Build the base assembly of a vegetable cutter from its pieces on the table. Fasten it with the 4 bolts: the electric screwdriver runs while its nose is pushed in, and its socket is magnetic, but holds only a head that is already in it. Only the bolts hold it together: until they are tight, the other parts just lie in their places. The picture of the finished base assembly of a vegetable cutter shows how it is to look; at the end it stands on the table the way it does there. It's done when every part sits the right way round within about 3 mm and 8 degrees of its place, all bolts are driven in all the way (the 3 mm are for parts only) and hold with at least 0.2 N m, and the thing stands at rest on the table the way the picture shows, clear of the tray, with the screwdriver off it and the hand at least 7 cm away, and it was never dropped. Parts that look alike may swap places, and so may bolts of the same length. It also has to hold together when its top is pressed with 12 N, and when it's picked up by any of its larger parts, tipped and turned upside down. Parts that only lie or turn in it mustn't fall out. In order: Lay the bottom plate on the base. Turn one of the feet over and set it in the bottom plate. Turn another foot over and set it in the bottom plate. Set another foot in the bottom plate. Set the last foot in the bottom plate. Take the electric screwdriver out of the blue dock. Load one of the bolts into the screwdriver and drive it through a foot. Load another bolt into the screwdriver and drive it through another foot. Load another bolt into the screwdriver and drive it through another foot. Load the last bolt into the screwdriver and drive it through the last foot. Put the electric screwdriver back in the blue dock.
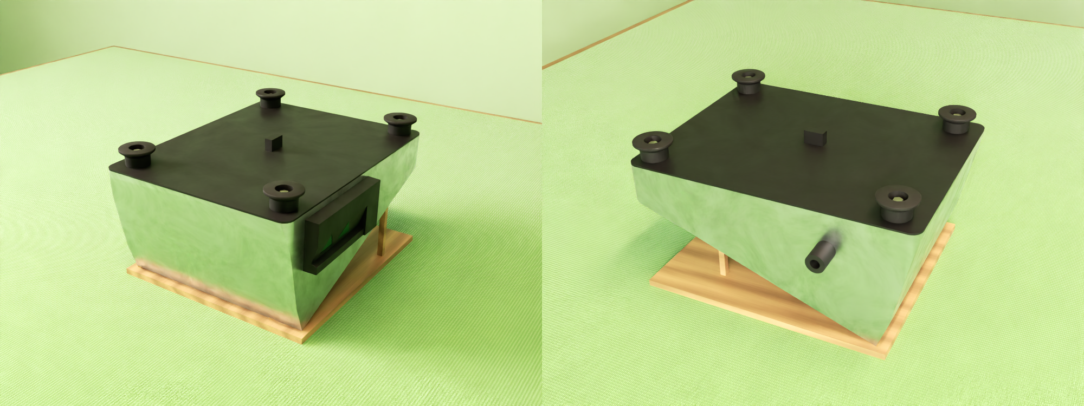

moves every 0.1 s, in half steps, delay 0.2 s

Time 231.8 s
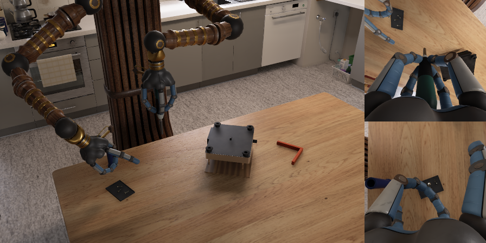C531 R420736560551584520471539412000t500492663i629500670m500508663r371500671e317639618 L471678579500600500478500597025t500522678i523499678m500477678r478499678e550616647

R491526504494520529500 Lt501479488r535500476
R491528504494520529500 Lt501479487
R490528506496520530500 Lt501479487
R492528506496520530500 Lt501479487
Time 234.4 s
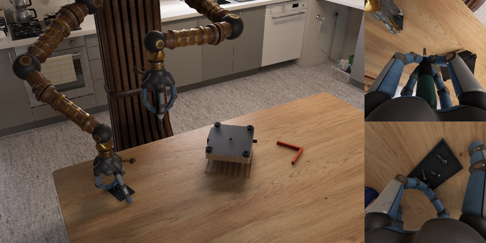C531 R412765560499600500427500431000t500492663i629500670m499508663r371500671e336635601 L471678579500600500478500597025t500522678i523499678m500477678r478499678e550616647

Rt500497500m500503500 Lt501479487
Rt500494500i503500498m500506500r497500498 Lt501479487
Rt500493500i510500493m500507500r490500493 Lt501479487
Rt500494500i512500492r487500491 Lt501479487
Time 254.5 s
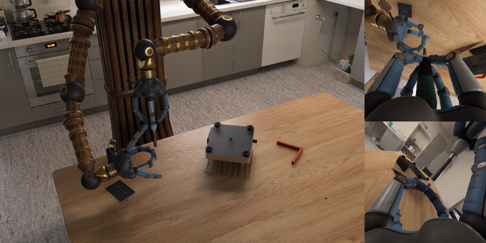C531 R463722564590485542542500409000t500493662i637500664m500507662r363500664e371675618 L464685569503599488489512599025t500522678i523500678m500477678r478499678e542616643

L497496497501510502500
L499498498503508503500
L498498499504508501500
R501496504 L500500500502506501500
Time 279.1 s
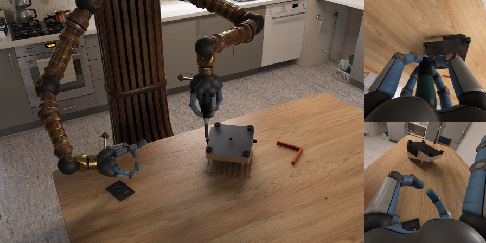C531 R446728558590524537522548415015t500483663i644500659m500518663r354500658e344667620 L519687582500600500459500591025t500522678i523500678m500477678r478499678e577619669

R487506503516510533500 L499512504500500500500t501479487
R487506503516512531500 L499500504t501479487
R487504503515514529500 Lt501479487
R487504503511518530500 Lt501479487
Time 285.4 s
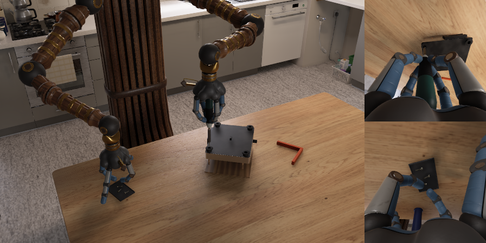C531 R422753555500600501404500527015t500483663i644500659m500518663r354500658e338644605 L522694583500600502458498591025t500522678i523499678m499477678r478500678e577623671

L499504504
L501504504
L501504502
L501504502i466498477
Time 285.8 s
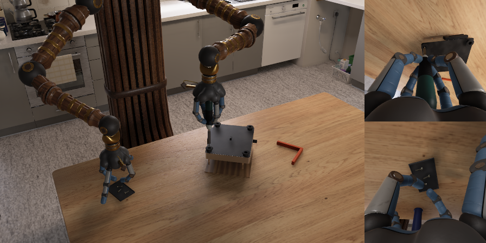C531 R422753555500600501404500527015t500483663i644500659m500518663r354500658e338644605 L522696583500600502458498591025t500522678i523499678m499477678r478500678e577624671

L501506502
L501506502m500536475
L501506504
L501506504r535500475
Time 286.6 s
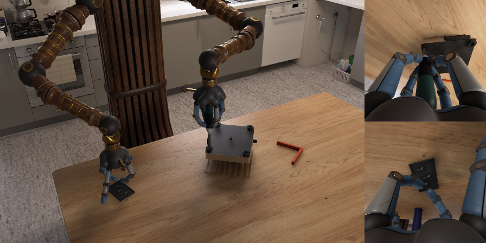C531 R422753555500600501404500527015t500483663i644500659m500518663r354500658e338644605 L522700583500600502458499591025t500522678i523500678m500477678r478499678e577626672

L501496504r535500476
hold
hold
hold
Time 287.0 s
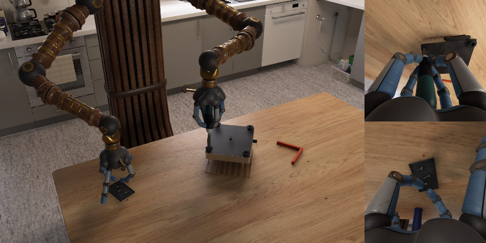C531 R422753555500600501404500527015t500483663i644500659m500518663r354500658e338644605 L522700583500600502458499591025t500522678i523500678m500477678r478499678e576627672

hold
hold
hold
L501500502
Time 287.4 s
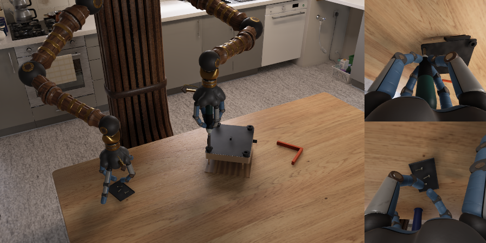C531 R422753555500600501404500527015t500483663i644500659m500518663r354500658e338644605 L522701583500600502458498591025t500522678i523500678m500477678r478499678e576627672

L501502502
L501496504i466497477
Lt501479487
Lt501479487
Lt501479487
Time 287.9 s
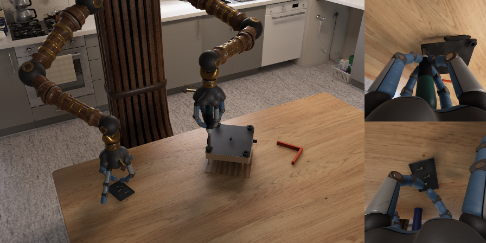C531 R422753555500600501404500527015t500483663i644500659m500518663r354500658e338644605 L522701583500600502458498591025t500522678i523500678m500477678r478499678e576627672

Lt501479487
Lt501479487
Lt501479487
L501494502t501479487
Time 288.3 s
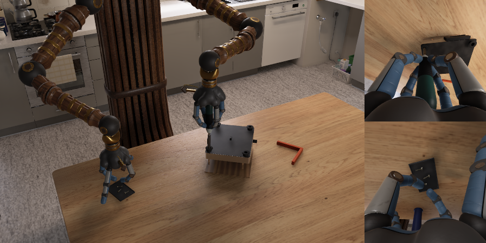C531 R422753555500600501404500527015t500483663i644500659m500518663r354500658e338644605 L522701583500600502458498591025t500522678i523500678m500477678r478499678e576627672

L501490504t501479487
L501488502t501479487
L502492499t501479487
Lt501479487
Lt501479487
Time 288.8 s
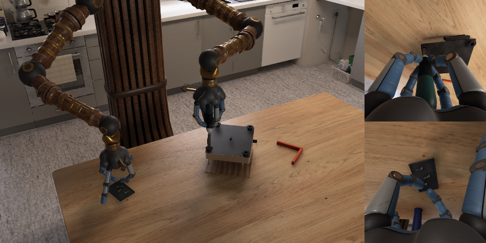C531 R422753555500600501404500527015t500483663i644500659m500518663r354500658e338644605 L522700583500600501458499591025t500522678i523500678m500477678r478499678e577626672

Lt501479487
Lt501479487
Lt501479487
Lt501479487
Lt501479487
L499502502t501479487
L499506502t501479487
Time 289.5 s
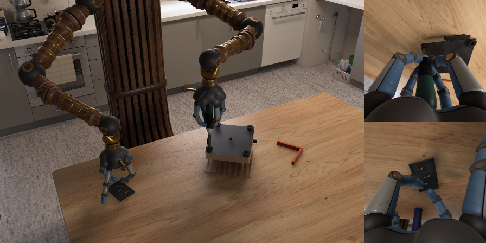C531 R422753555500600501404500527015t500483663i644500659m500518663r354500658e338644605 L522700583500600502458499591025t500522678i523500678m500477678r478499678e576626672

L501506504t501479487
L501496504t501479487
Lt501479487
Lt501479487
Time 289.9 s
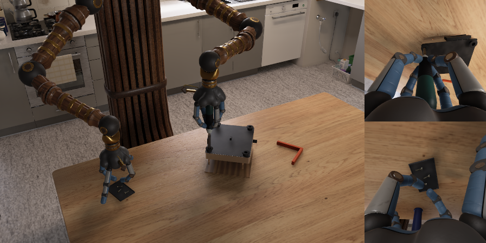C531 R422753555500600501404500527015t500483663i644500659m500518663r354500658e338644605 L522701583500600501458499591025t500522678i523500678m500477678r478499678e576627672

Lt501479487
Lt501479487
Lt501479487
Lt501479487
L501496502t501479487
L501492502t501479487
L501488502t501479487
Lt501479487
L501492502t501479487
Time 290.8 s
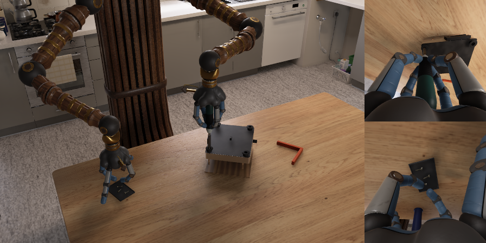C531 R422753555500600501404500527015t500483663i644500659m500518663r354500658e338644605 L522700583500600502458498591025t500522678i523500678m500477678r478499678e576627672

Lt501479487r535501476
Lt501479487
Lt501479487
Lt501479487
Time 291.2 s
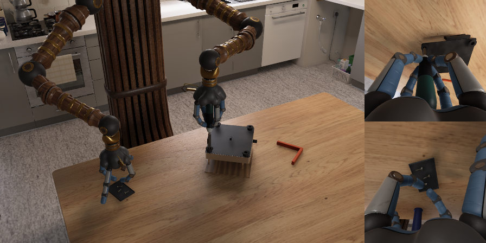C531 R422753555500600501404500527015t500483663i644500659m500518663r354500658e338644605 L522699583500600502458499591025t500522678i523500678m500477678r478500678e576626672

Lt501479487
L501498504t501479487
L501502504t501479487m499536476
L501504504t501479487
L501506504t501479487r535500476
L501506502t501479487
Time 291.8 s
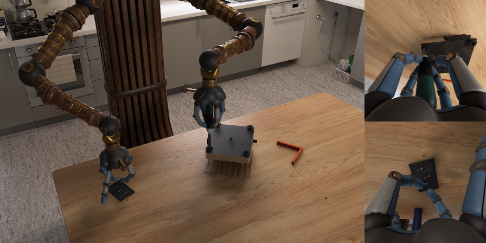C531 R422753555500600501404500527015t500483663i644500659m500518663r354500658e338644605 L522700583500600502458499591025t500522678i523499678m500477678r478500678e576627672

L501506502t501479487
L501506504t501479487
L501496504t501479487
Lt501479487
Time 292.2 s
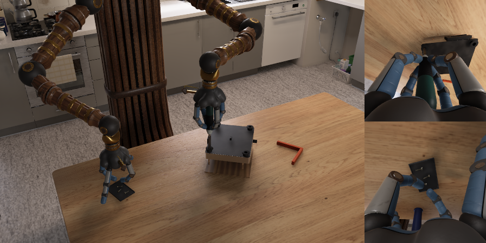C531 R422753555500600501404500527015t500483663i644500659m500518663r354500658e338644605 L522702583500600501458499591025t500522678i523499678m500477678r478500678e576628672

Lt501479487
Lt501479487
Lt501479487
Lt501479487
Lt501479487
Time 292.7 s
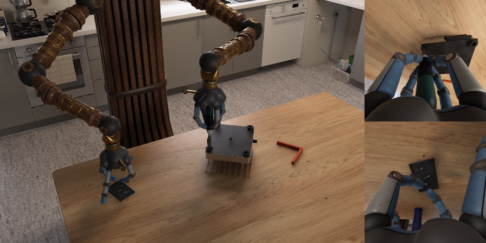C531 R422753555500600501404500527015t500483663i644500659m500518663r354500658e338644605 L522702583500600502458499591025t500522678i523499678m500477678r478499678e576628672

Lt501479487
Lt501479487
Lt501479487
Lt501479487
Lt501479487
Lt501479487
Lt501479487
Lt501479487
Lt501479487
Lt501479487
Lt501479487
Lt501479487
Lt501479487
Lt501479487
Lt501479487
Lt501479487
Lt501479487
Lt501479487
Lt501479487
Lt501479487
Lt501479487
Lt501479487
Lt501479487
Lt501479487
Lt501479487
Lt501479487
Lt501479487
Lt501479487i465498476
Lt501479487
Lt501479487
Lt501479487
Lt501479487
Lt501479487
Lt501479487
L501498502t501479487
L501502502t501479487
L501506502t501479487
L499508502t501479487
Lt501479487
L501506504t501479487
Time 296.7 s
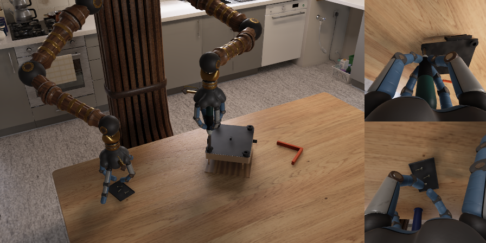C531 R422753555500600501404500527015t500483663i644500659m500518663r354500658e338644605 L522702583500600502458498591025t500522678i523500678m500477678r478500678e576628672

L501506504t501479487
L501506504t501479487
Lt501479487
L499506504t501479487
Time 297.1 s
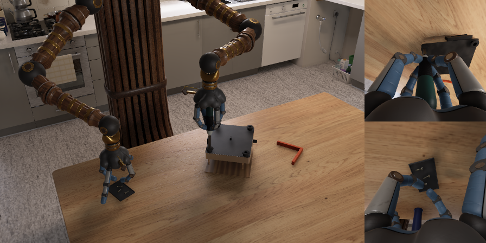C531 R422753555500600501404500527015t500483663i644500659m500518663r354500658e338644605 L522702582500600501458499591025t500522678i523500678m500477678r478499678e576629672

L499508504t501479487
Lt501479487
Lt501479487
Lt501479487
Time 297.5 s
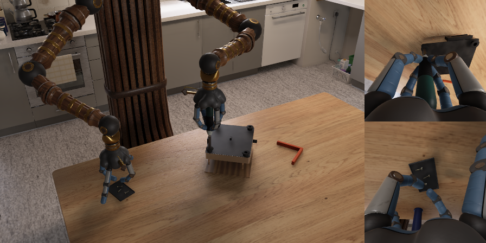C531 R422753555500600501404500527015t500483663i644500659m500518663r354500658e338644605 L522703582500600501458499591025t500522678i523500678m500477678r478500678e576629672

L501506504t501479487
Lt501479487
Lt501479487
L499506504t501479487
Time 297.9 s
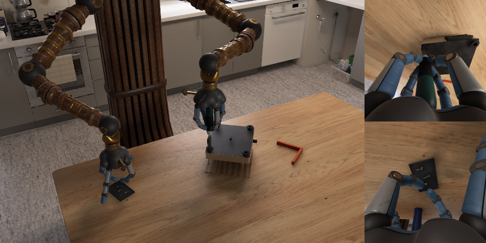C531 R422753555500600501404500527015t500483663i644500659m500518663r354500658e338644605 L522703582500600501458499591025t500522678i523500678m500477678r478500678e576629672

Lt501479487
Lt501479487
L501506504t501479487
Lt501479487
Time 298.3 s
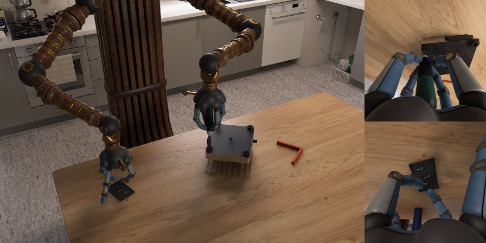C531 R422753555500600501404500527015t500483663i644500659m500518663r354500658e338644605 L522703582500600501458499591025t500522678i523500678m500477678r478500678e575629672

Lt501479487
Lt501479487e420662528
Lt501479487
Lt501479487
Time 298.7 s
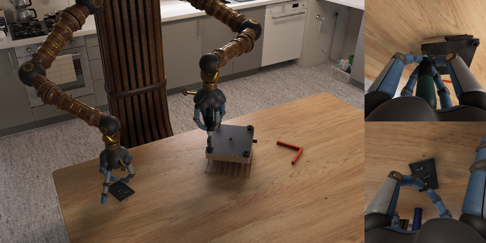C531 R422753555500600501404500527015t500483663i644500659m500518663r354500658e338644605 L522703582500600501458499591025t500522678i523500678m500477678r478500678e575629672

L502508509t501479487i466499477m501536476
L497506505t501479487
Lt501479487
L498508506t501479487
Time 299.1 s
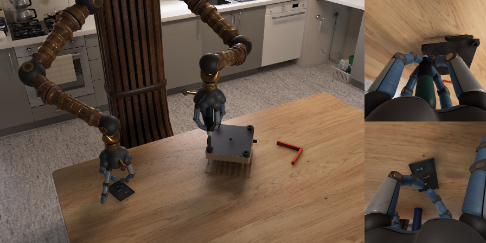C531 R422753555500600501404500527015t500483663i644500659m500518663r354500658e338644605 L522703582499600501458499591025t500522678i522499678m499477678r478500678e566649676

Lt501479487
L500506508t501479487
L502506509t501479487i466498476
L504506507t501479487
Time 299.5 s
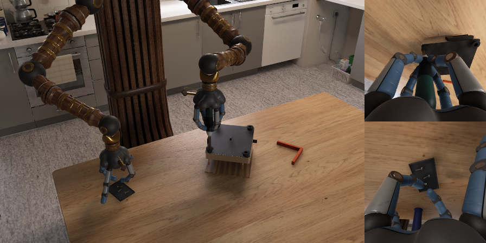C531 R422753555500600501404500527015t500483663i644500659m500518663r354500658e338644605 L522704582500600501458499591025t500522678i523500678m500477678r478500678e566649676

Lt501479487
Lt501479487r534500477
Lt501479487
Lt501479487
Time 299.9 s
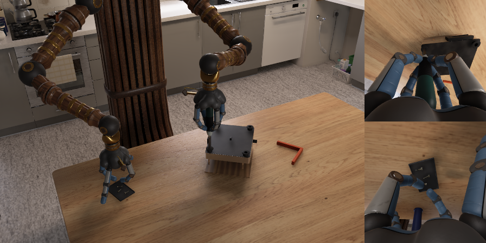C531 R422753555500600501404500527015t500483663i644500659m500518663r354500658e338644605 L522704583500600500458500591025t500522678i523500678m500477678r478499678e566650677

Lt501479487e454552502
Lt501479487
L500506506t501479487m499536476
L502498507t501479487e506486491
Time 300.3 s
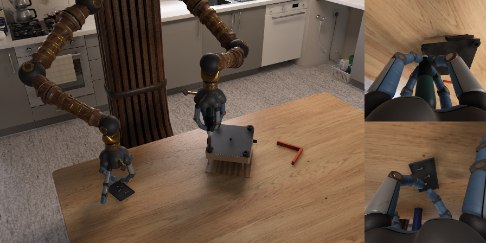C531 R422753555500600501404500527015t500483663i644500659m500518663r354500658e338644605 L523703583499600500458499591025t500522678i523500678m500477678r478499678e563655677

L502496507t501479487e513478491
L501494504t501479487e511476491
L501494504t501479487i465498476
Lt501479487
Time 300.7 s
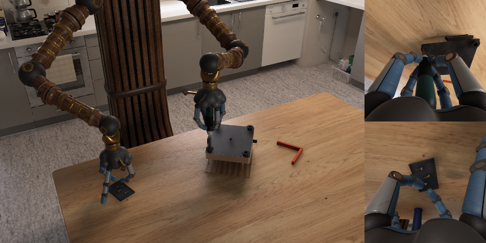C531 R422753555500600501404500527015t500483663i644500659m500518663r354500658e338644605 L523703583499600500458500591025t500522678i523500678m500477678r478499678e563655677

Lt501479487
Lt501479487
Lt501479487
Lt501479487
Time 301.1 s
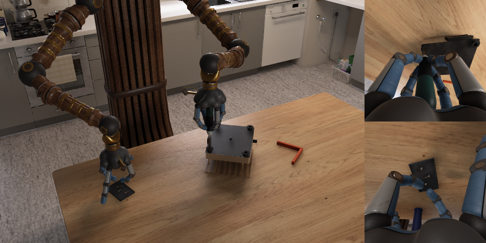C531 R422753555500600501404500527015t500483663i644500659m500518663r354500658e338644605 L523703583499600500458499591025t500522678i523499678m500477678r478499678e563654677

Lt501479487
Lt501479487
Lt501479487
Lt501479487
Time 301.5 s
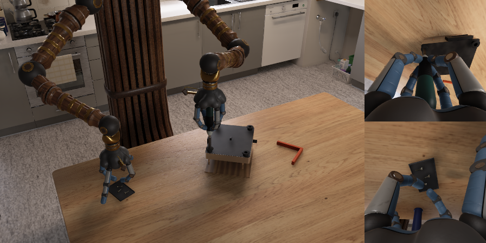C531 R422753555500600501404500527015t500483663i644500659m500518663r354500658e338644605 L523703583499600500458499591025t500522678i523499678m500477678r478499678e563654677

Lt501479487
Lt501479487
Lt501479487m499536475
Lt501479487
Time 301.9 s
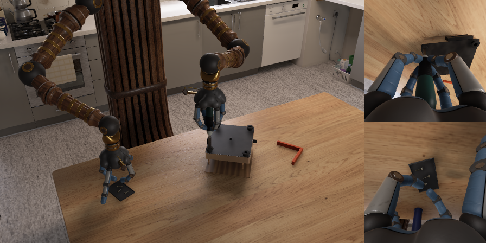C531 R422753555500600501404500527015t500483663i644500659m500518663r354500658e338644605 L523703583499600500458499591025t500522678i523499678m500477678r478499678e563654677

Lt501479487
Lt501479487
Lt501479487
Lt501479487
L501496504t501479487
L499500502t501479487
L499506502t501479487
L499512502t501479487
L499514502t501479487
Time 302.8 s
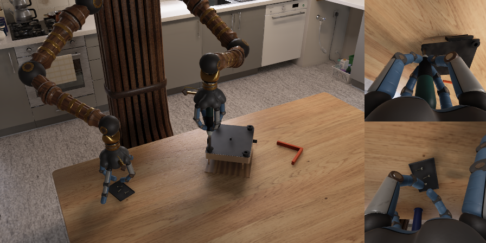C531 R422753555500600501404500527015t500483663i644500659m500518663r354500658e338644605 L522703583500600501458499591025t500522678i523500678m500477678r478499678e563654677

Lt501479487
L501510504t501479487
Lt501479487
L501512504t501479487
